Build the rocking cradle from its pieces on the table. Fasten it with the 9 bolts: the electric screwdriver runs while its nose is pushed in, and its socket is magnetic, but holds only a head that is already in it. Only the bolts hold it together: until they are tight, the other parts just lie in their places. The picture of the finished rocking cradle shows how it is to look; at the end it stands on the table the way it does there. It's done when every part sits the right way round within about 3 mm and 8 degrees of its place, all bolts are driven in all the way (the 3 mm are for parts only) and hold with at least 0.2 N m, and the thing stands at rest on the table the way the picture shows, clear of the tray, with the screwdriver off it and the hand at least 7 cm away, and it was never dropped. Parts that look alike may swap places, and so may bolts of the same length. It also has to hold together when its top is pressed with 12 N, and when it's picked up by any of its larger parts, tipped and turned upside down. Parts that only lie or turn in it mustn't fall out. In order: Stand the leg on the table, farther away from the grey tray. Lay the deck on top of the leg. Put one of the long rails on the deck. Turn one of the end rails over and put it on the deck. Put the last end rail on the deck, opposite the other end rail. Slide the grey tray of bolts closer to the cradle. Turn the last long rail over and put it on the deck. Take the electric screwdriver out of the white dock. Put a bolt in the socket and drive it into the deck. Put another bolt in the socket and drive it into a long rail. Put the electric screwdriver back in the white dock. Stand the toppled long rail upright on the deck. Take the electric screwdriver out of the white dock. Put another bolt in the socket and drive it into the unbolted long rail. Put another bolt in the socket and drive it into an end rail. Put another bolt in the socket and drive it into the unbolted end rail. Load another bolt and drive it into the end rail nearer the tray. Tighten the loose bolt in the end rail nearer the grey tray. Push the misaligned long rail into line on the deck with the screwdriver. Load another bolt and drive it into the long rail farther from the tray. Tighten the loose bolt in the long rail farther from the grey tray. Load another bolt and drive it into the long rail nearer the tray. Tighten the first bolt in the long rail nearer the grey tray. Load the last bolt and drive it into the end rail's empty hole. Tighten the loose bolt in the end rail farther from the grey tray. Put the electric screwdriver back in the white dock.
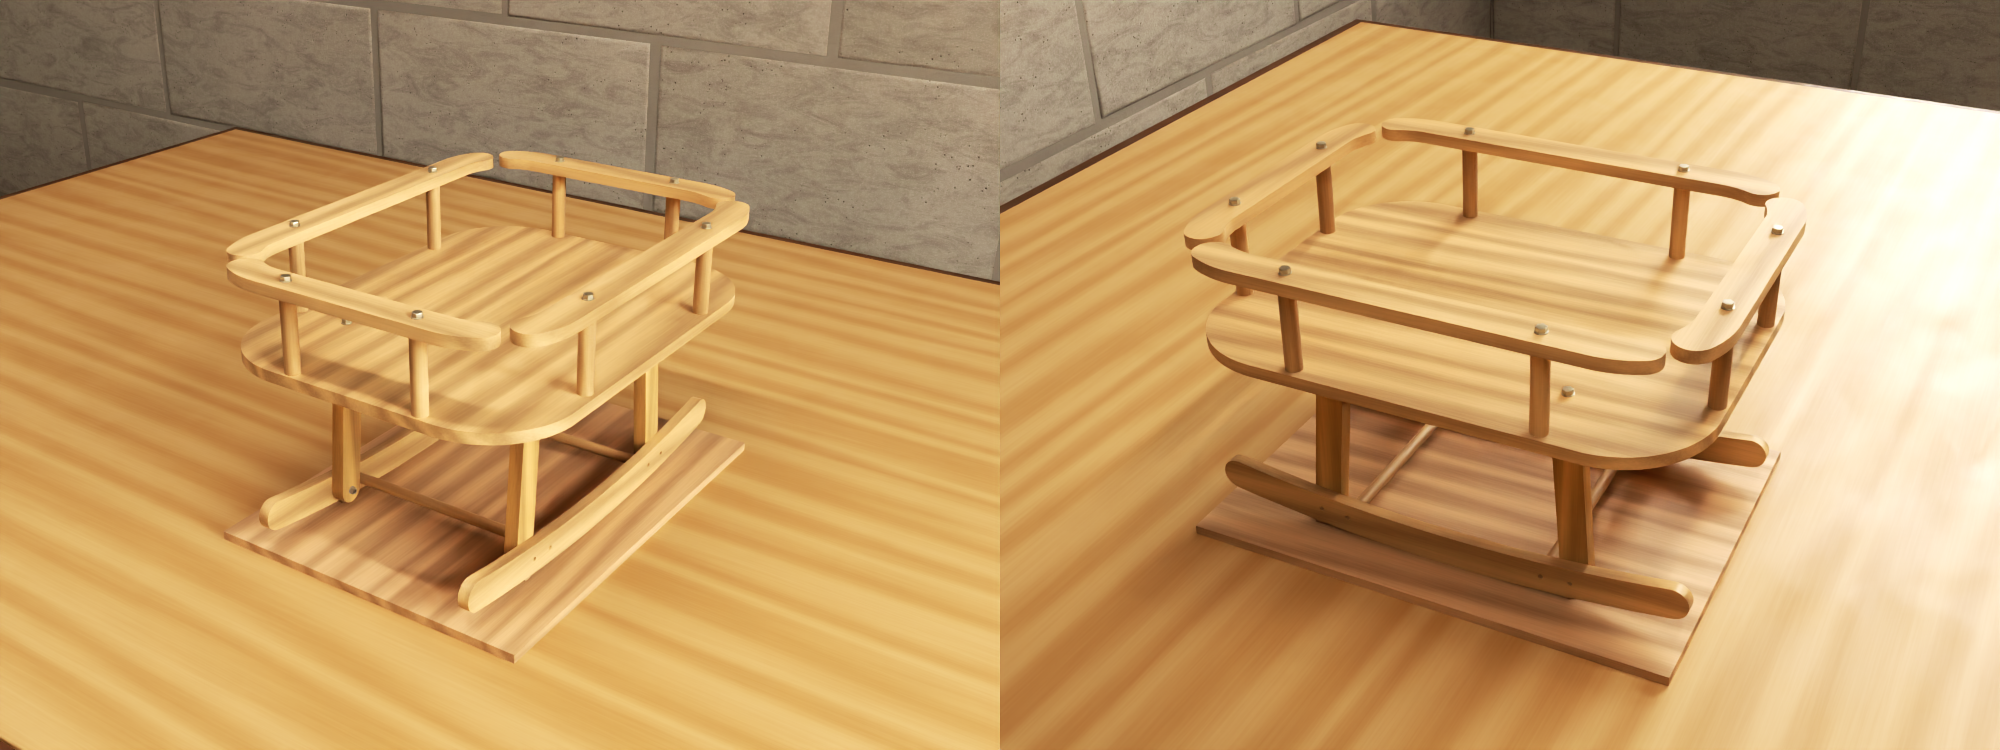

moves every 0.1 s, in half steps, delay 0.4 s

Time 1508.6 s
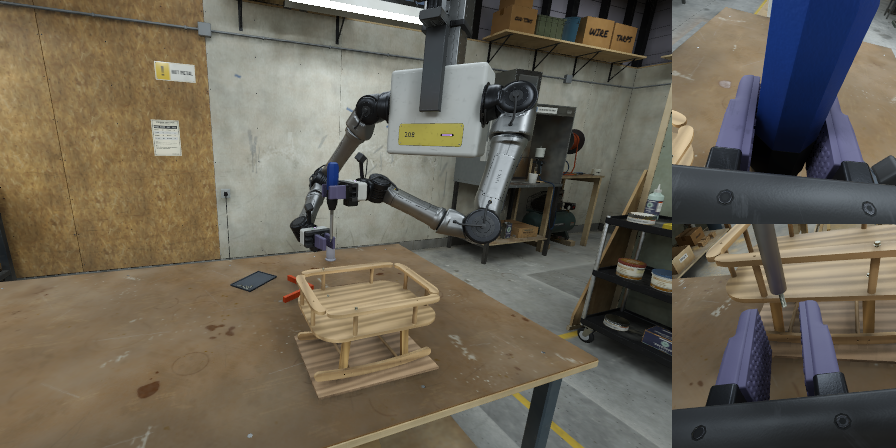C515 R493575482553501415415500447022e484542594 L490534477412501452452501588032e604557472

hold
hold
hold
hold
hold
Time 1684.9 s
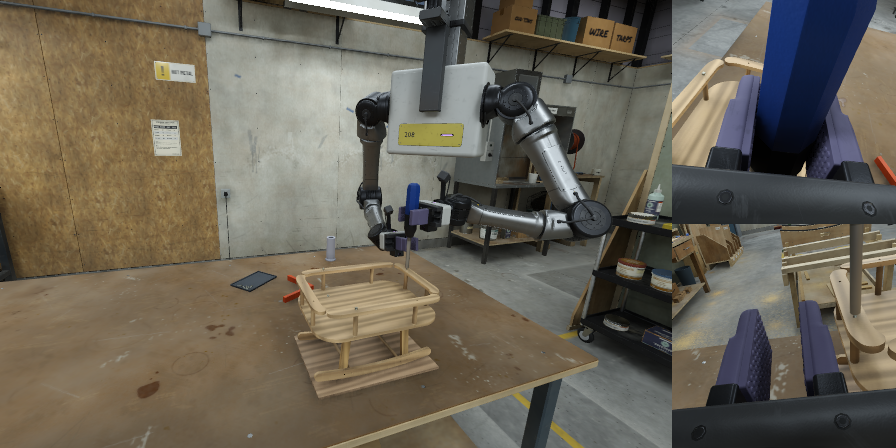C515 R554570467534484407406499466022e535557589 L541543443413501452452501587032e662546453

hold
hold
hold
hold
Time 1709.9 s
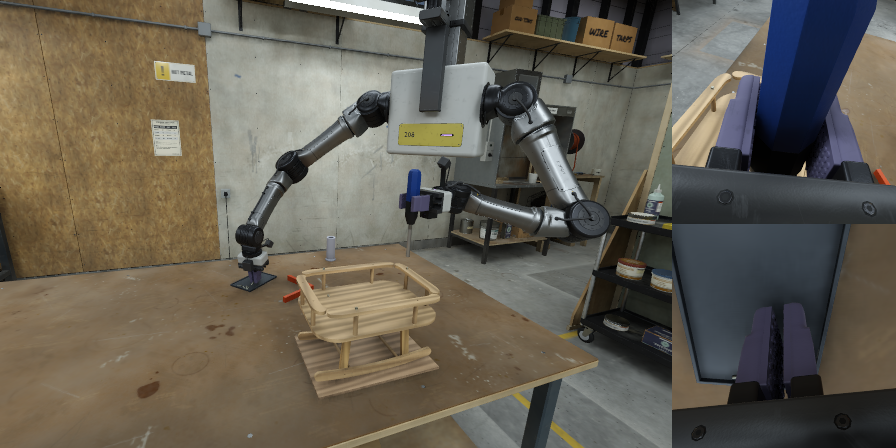C515 R427625519505599516596500473005e454524563 L541535443415501447447500585032e660546451

R504512507500508500509
R503510500
hold
hold
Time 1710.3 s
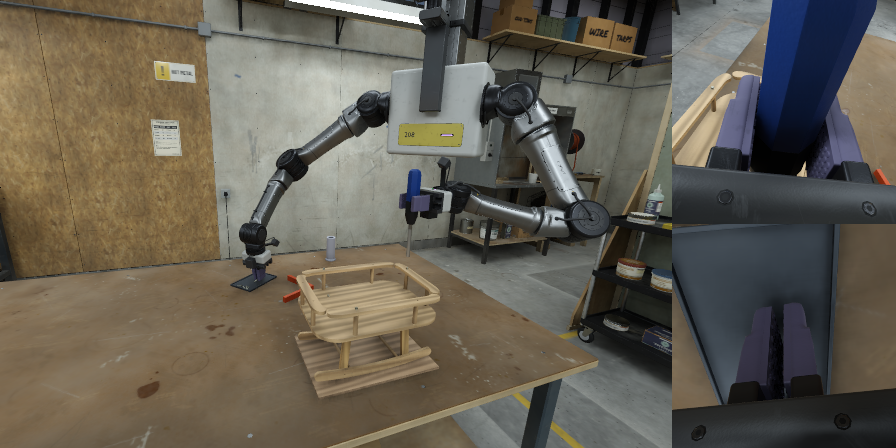C515 R429625525507599516591500459005e454523568 L541534443415501447447500585032e660546451

R500500500500500500508
R500488500
R499474499497502500500
R492476491491508505500
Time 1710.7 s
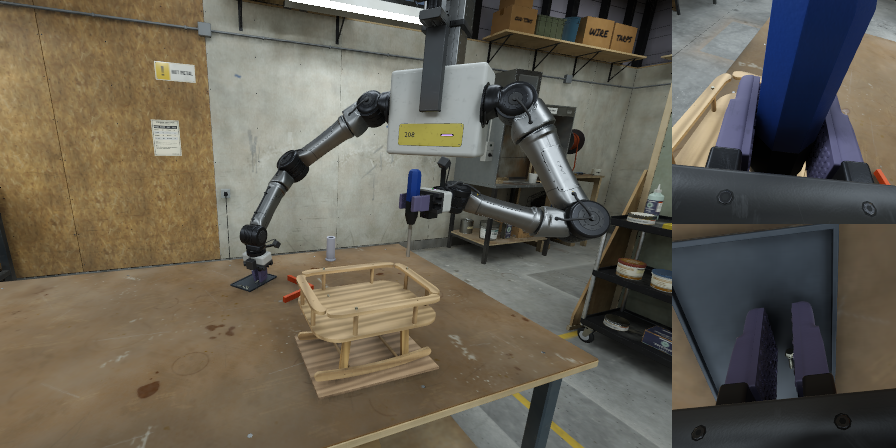C515 R429626525507599515590500457014e454524568 L541534443415501447447500585032e660546451

R488486481483514511500
R487494474478516512500
R483496472478518512500
R485496478483516511500
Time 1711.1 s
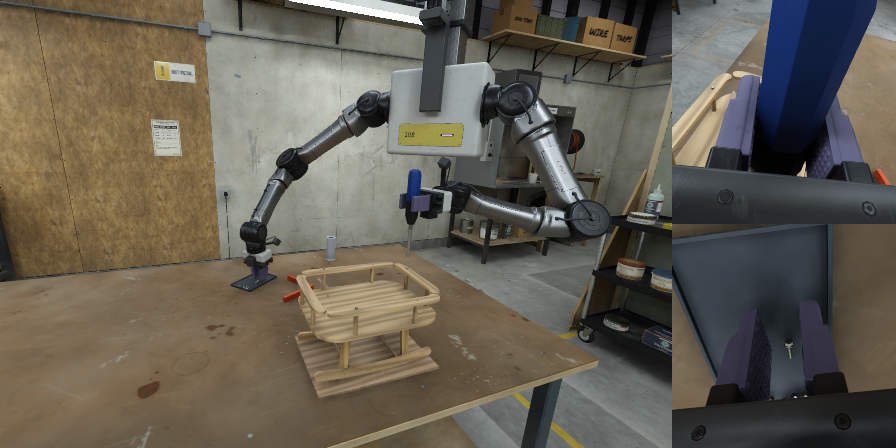C515 R429623525507599514590500456022e453522570 L541534443415501447447500585032e660546451

R492496486486510508500
hold
R499500499499502501500
hold
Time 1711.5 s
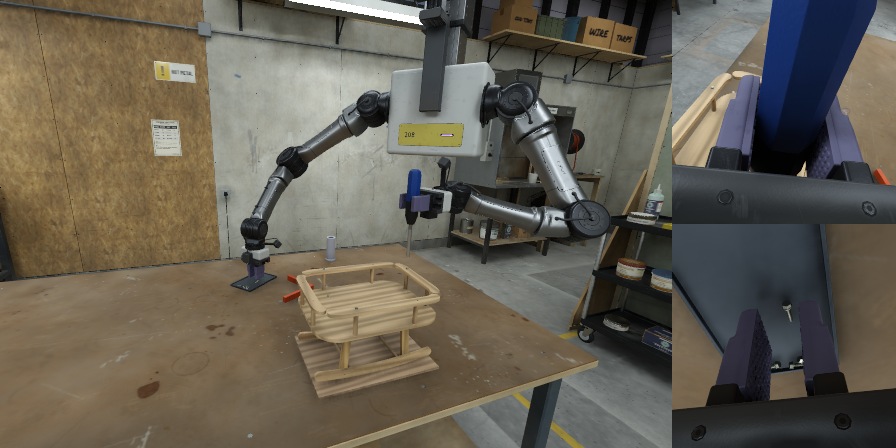C515 R426622520499600499584500445022e453521573 L541534443415501447447500585032e660546451

hold
hold
hold
hold
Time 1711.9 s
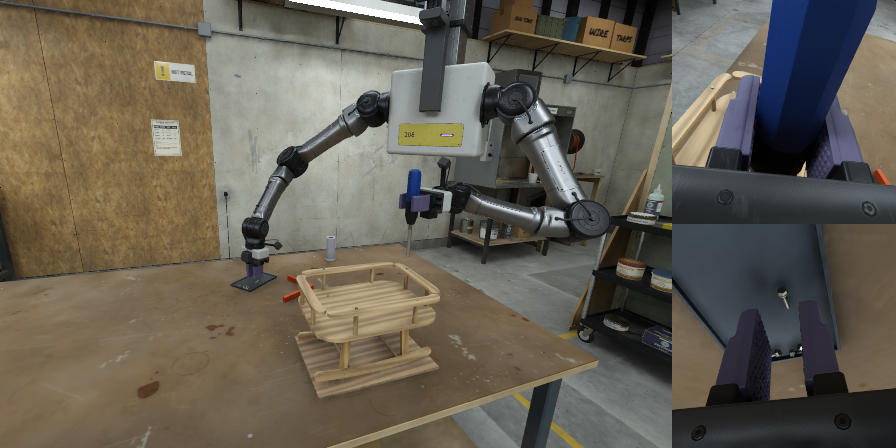C515 R425621518496600494582500442022e453520575 L541534443415501447447500585032e660546451

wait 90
R499500499500500500497
R499508493500494500508
R496516487499488501500
R498520486499488501497
R496520490500492500500
R497518494500494500500
R499516496500498500508
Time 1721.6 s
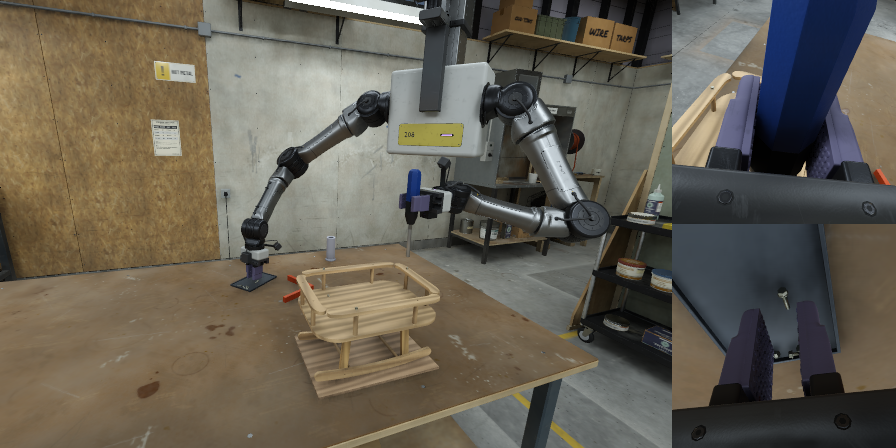C515 R425622518496600494583500444020e453521574 L541534443415501447447500585032e660546451

R501510499500500500497
hold
R501506499
hold
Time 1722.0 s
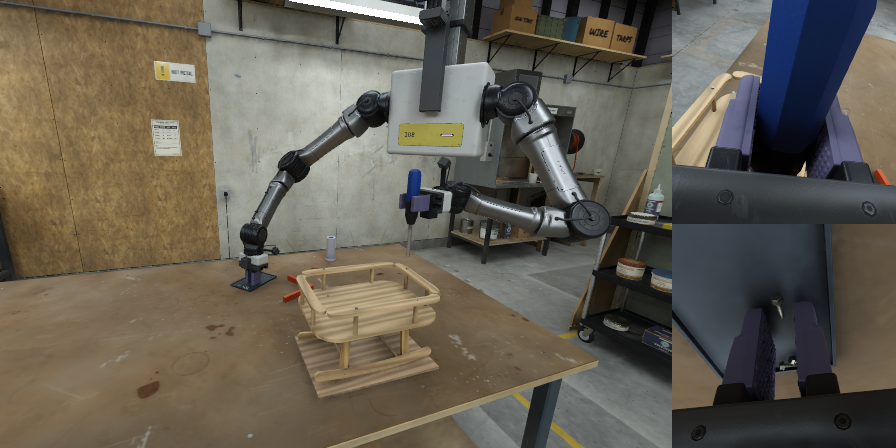C515 R424627516496600494587500450017e455524570 L541534443415501447447500585032e660546451

R500506500499500501497
hold
R500506500500500500497
hold
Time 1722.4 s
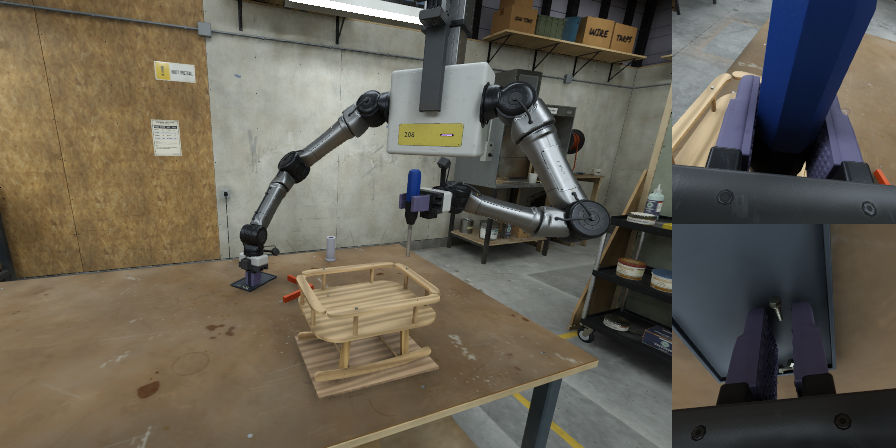C515 R424627516497600494587500450014e455525569 L541534443415501447447500585032e660546451

R500506500499500501497
hold
hold
hold
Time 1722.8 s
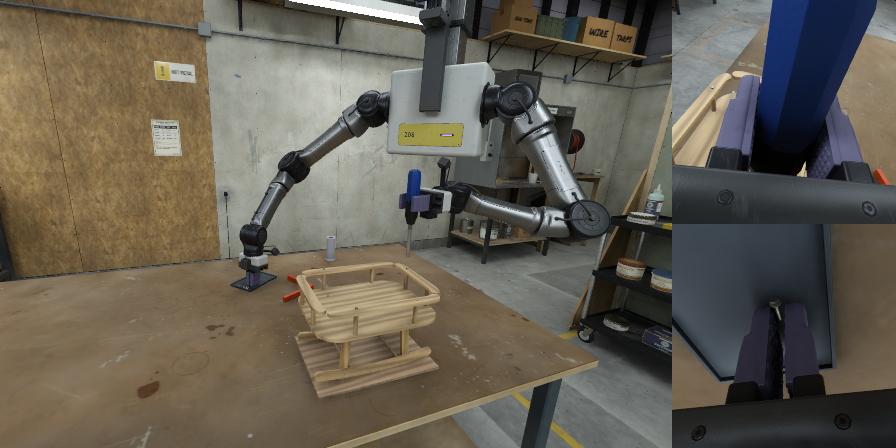C515 R424627516497600494586500450007e455525569 L541535443415501447447500585032e660546451

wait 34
R501502501 L500496500
R501488501 L493480504
R503468503500502500500 L483464511
R504450499493512495500 L461454525500502500500
R512442492486526488500 L443456539
R530444486478540479500e487464542 L430464548500502500500
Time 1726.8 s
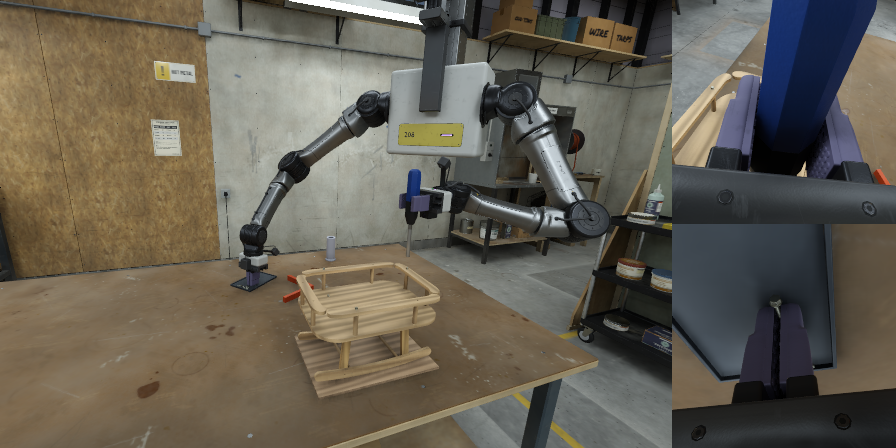C515 R424627516496600493586500450002e455525569 L541534443415501447447500585032e660546451

R548450478474548472500 L424476551
R559458473474552469500 L421486551500502500500
R566462469476552465500 L423494552
R571466465478550461500 L423500555500504500500
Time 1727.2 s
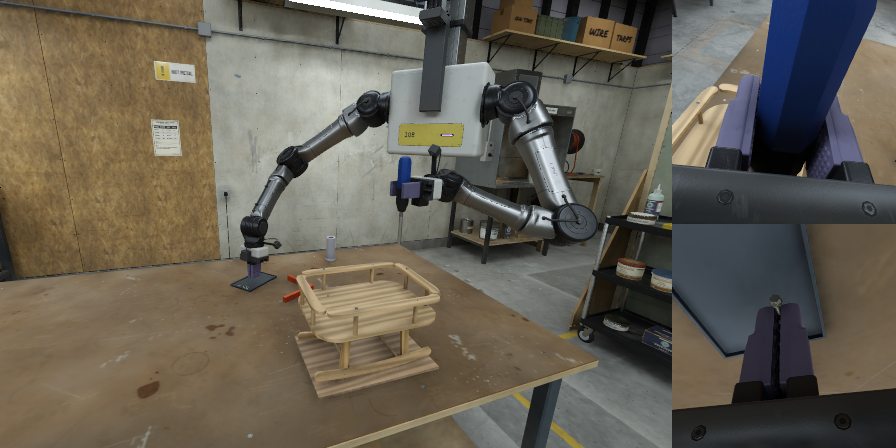C515 R425619515498600490583496445002e453519576 L535527447415501448448501585032e648549450

R569470463479548459500 L421504556
R575470463482548457500 L421508551
R579470468485546454500 L426512546500502500500
R579470468485544451500 L432524544500504500500
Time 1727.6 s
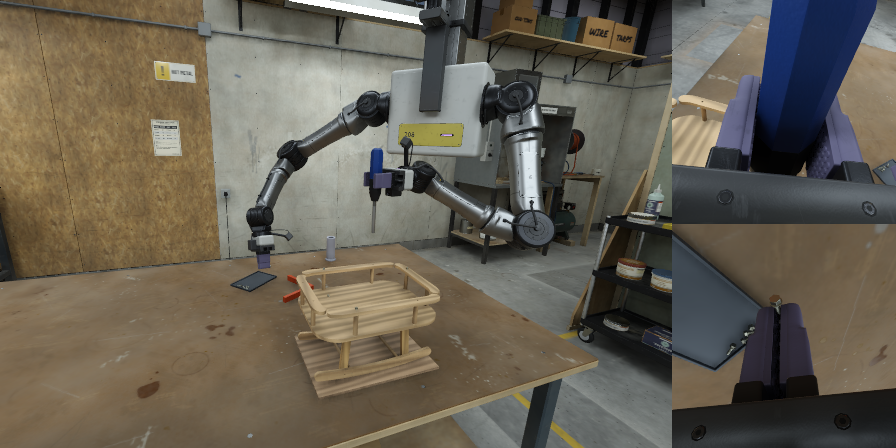C515 R436609510511595471555470422002e452514584 L519523458414501449449501586032e627555456

R578472466487540450500 L439536537
R576472465488538446500 L458542528
R574472462490536444500e522526507 L477538519
R574470462491534443500 L491522508
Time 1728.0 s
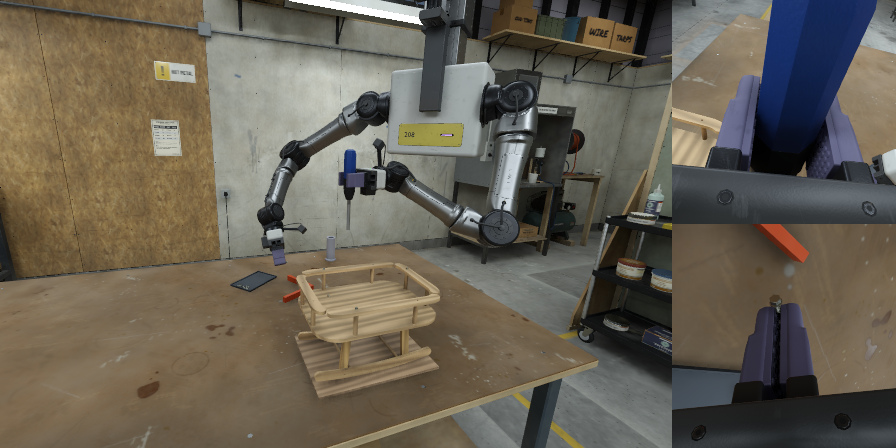C515 R452602503525584452512448416002e454515589 L502524469414501450450501586032e610556465

R574468462493530442500 L499508501500502500500
R572468463494526440500
R569466463495524439500
R561460463498520439500
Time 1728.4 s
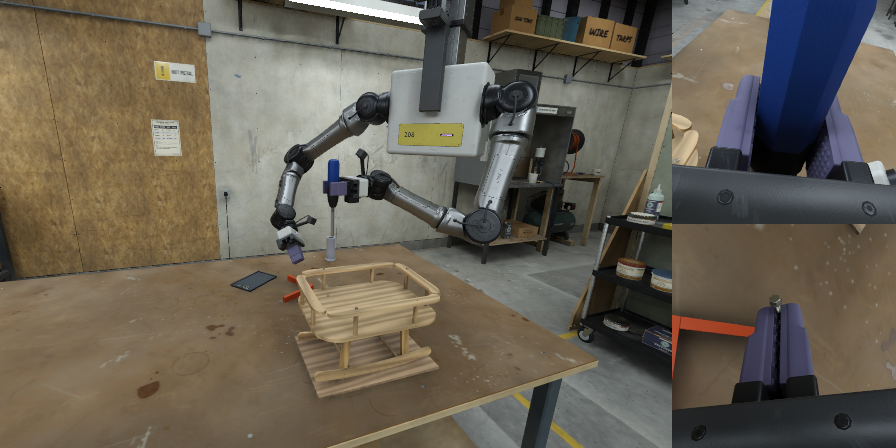C515 R468596496537567435466445424002e459519592 L491531476413501451451501587032e603556471

R554454464498516442500 L499498499
R537458472498510453500
R522466480499506466500
R507480490499504482500
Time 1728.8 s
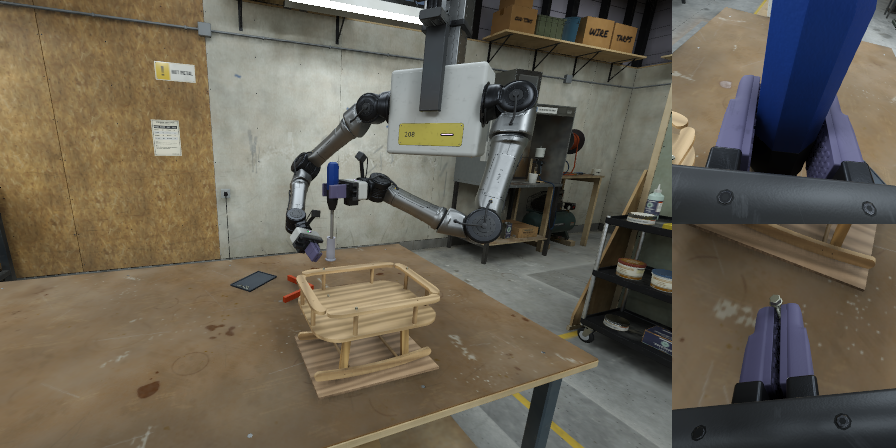C515 R485588487546542422426469440002e466528593 L490533477412501452452501588032e604556471

hold
R500498500
hold
hold
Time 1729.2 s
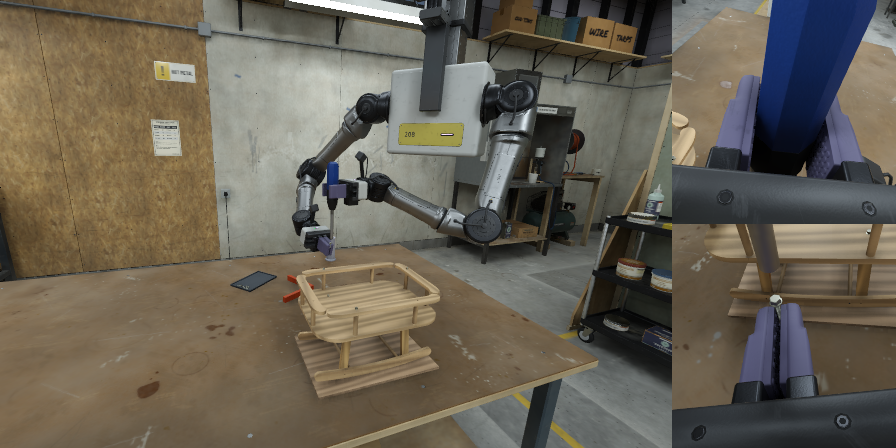C515 R494580480551524418415498447002e471533592 L490533477412501452452501588032e604556471

hold
hold
hold
hold
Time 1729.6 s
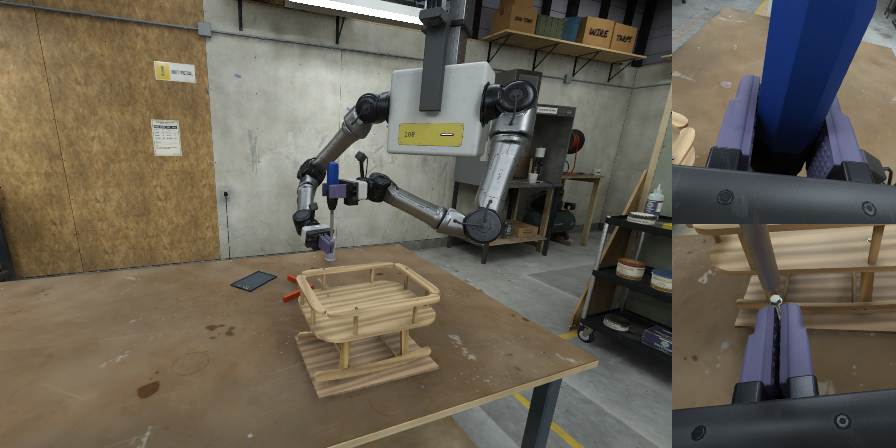C515 R494578480551522417415500448002e471533592 L490533477412501452452501588032e604556471

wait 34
R499494499499500499500
R500488497496500498500
R500486497
R500486500
R499486501
R499484499
R500484497
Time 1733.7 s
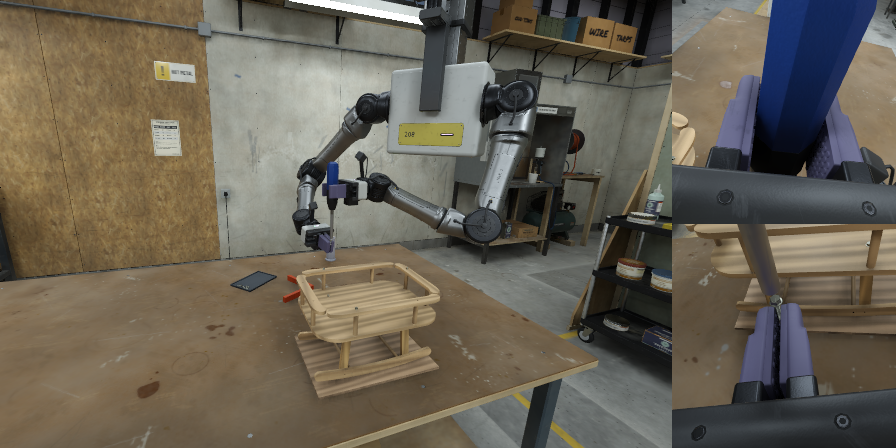C515 R494577480551521417415499447002e471533592 L490533477412501452452501588032e604556471

R500484497
hold
hold
R501496499489500494500
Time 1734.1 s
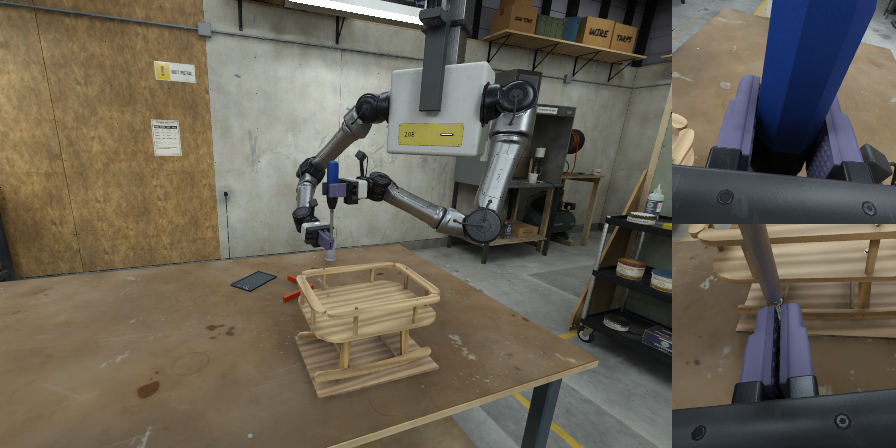C515 R494575480551521417415499448002e470532593 L490533477412501452452501588032e603556471

R502496496481498488500
R504496496477498483500e562552500
R500494497475500485500e569554499
R501496501483500491500
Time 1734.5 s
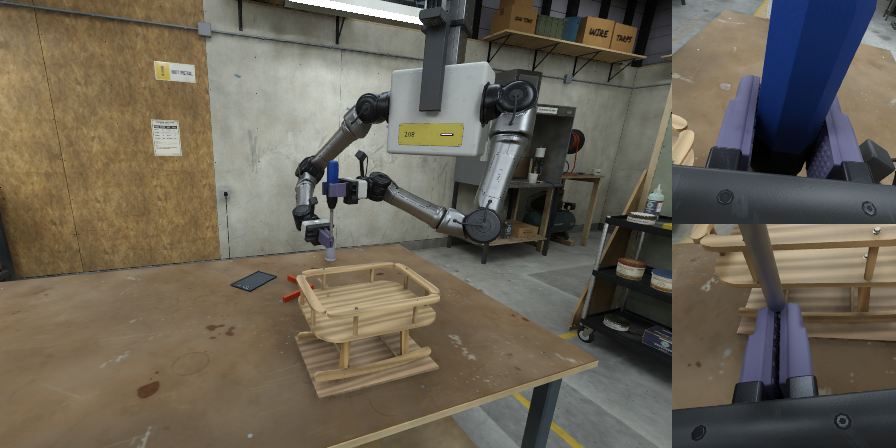C515 R494574479551521417415499448002e469531593 L490532477412500452452500588032e603556471

hold
R499502499
R500506497e517512495
R503506497
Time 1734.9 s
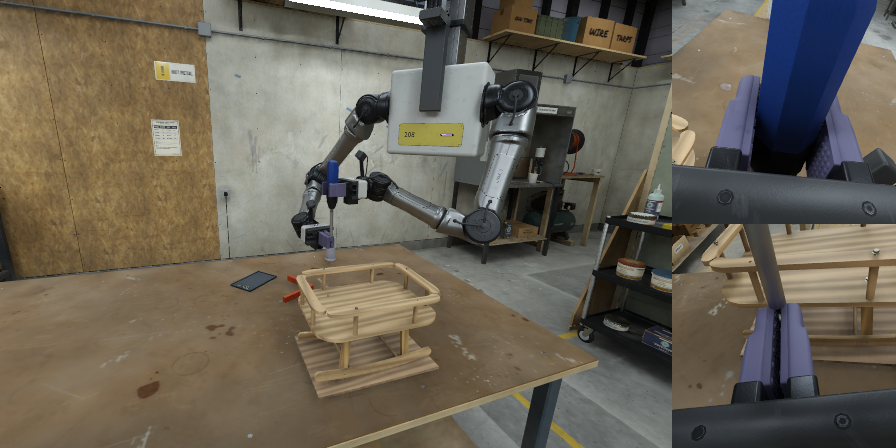C515 R494573479553504415415499447002e481541593 L490532477412501452452501588032e603556471

hold
hold
hold
hold
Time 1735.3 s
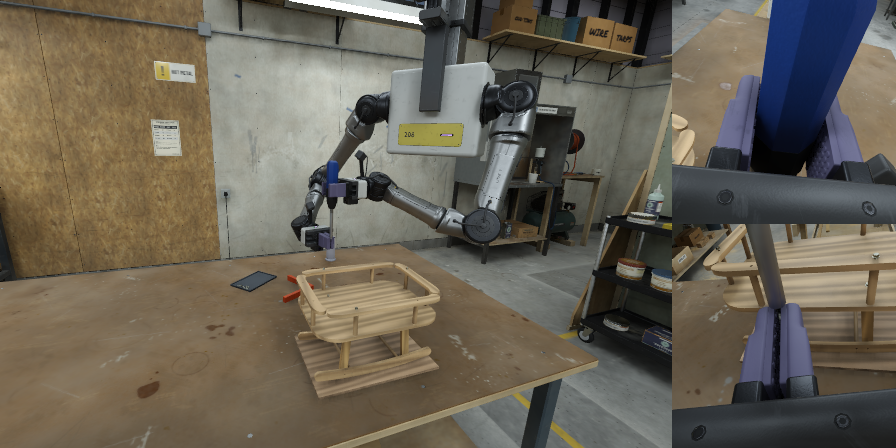C515 R494574479553501415415499447002e484543592 L490533477412501452452501588032e603556471

hold
hold
hold
hold
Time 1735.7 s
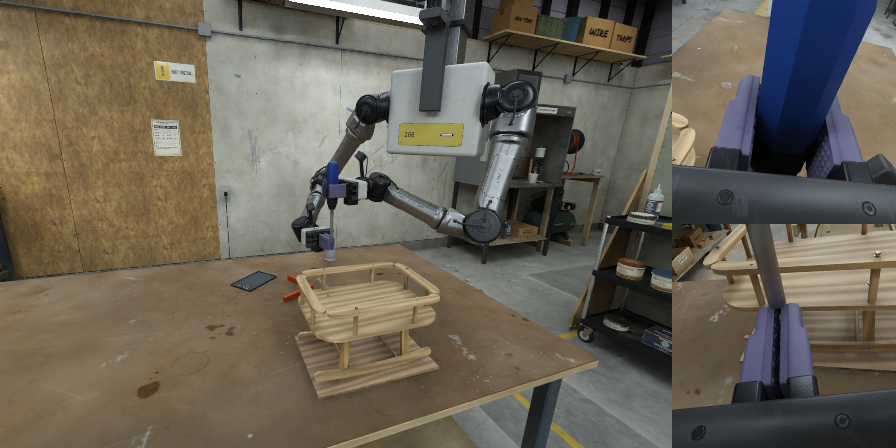C515 R495575479553501415415499447002e485544592 L490533477412501452452501588032e604556471

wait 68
R499500499
R500502500500500500520
R500502500
hold
hold
hold
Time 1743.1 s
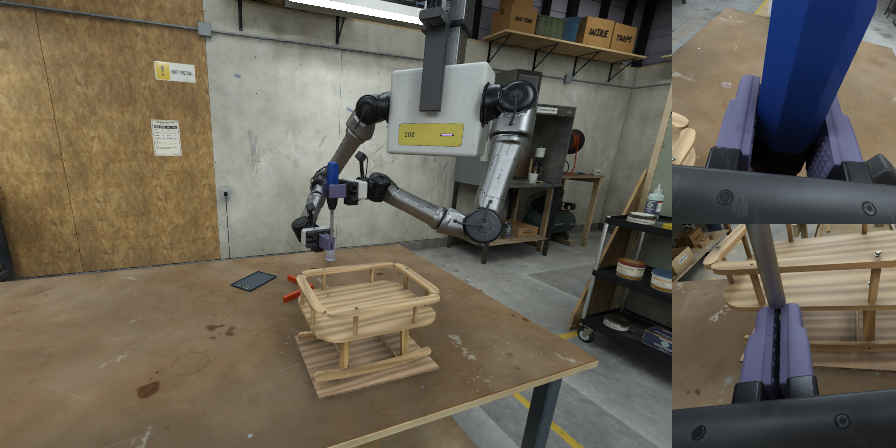C515 R495575479553501415415499447002e485544592 L490533477412501452452501588032e604556471

hold
hold
hold
R496502504
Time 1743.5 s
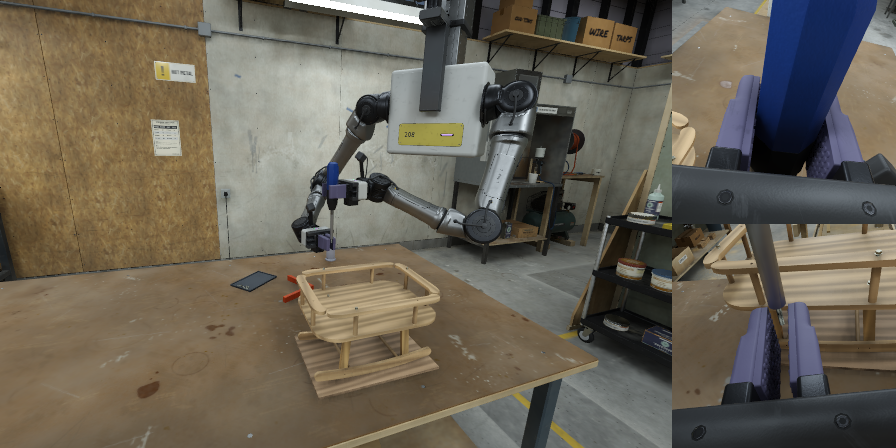C515 R495575479553501415415499447015e485544592 L490534477412501452452501588032e604556471

R491504514
R486506521
R488506522
R491504517 L497490494
L494472484
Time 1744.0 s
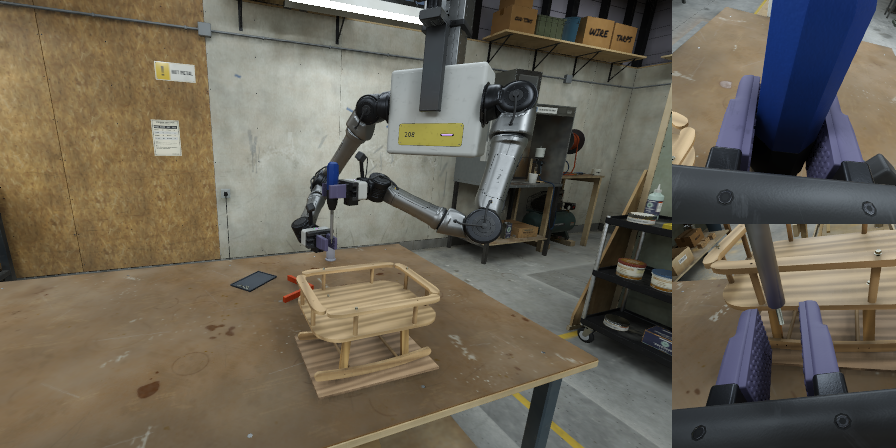C515 R494575479553501415415499447022e485544592 L490533477412501452452501588032e604556471

R493494493499504499500 L487460463
R488486478494512497500e530520494 L481456438
R489478458492518497500 L476462418
R498472439490522495500 L477472407
